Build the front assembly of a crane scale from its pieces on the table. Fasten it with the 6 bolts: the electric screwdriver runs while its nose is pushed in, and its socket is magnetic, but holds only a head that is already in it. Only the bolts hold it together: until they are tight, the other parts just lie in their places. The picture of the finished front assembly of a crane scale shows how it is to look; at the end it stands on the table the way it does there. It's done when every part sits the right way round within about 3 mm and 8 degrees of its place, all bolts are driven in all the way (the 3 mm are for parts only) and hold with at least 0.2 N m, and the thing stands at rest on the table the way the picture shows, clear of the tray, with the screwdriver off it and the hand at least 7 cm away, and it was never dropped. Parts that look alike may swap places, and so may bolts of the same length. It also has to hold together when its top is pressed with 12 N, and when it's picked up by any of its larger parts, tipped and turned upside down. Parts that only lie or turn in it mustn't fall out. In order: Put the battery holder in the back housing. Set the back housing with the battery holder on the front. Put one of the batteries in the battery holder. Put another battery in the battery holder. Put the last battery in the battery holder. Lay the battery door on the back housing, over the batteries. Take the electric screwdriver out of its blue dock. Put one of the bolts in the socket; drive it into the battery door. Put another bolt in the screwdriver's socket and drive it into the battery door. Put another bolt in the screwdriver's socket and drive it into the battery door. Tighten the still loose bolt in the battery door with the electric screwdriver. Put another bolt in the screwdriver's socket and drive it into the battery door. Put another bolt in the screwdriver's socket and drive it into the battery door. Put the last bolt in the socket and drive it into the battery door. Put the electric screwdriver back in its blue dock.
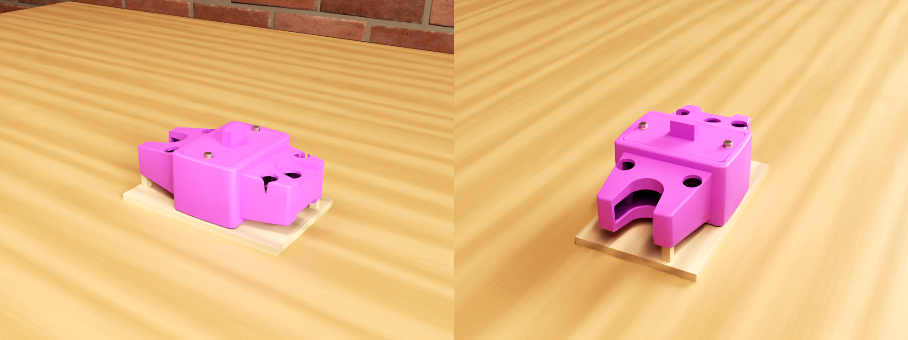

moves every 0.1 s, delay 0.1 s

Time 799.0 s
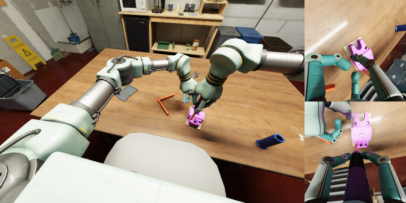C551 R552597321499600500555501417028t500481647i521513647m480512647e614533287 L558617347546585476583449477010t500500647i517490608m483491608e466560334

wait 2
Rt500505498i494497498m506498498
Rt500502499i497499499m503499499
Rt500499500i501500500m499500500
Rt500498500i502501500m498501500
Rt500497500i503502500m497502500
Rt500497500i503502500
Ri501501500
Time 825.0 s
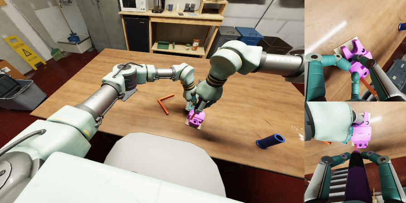C551 R553598321499600500556501417030t500478647i521512647m480511647e615535287 L564625340547585476582448477010t500500647i517490608m483491608e469565333

hold
hold
Lt500498500
Rm502499499
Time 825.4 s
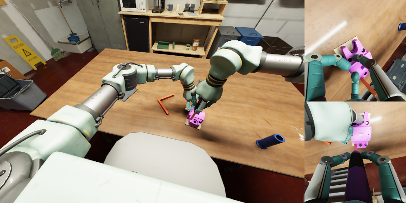C551 R553598321499600500556501417030t500478647i521512647m480511647e615535287 L564625340547585476582448477010t500500647i517490608m483491608e469565333

hold
hold
Lt500499499
hold
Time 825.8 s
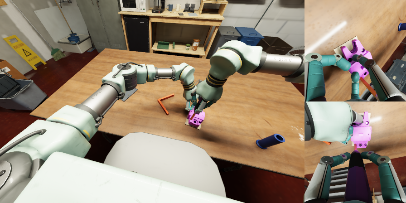C551 R553598321499600500556501417030t500478647i521512647m480511647e615535287 L564625340547585476582448477010t500500647i517490608m483491608e469565333

hold
hold
hold
hold
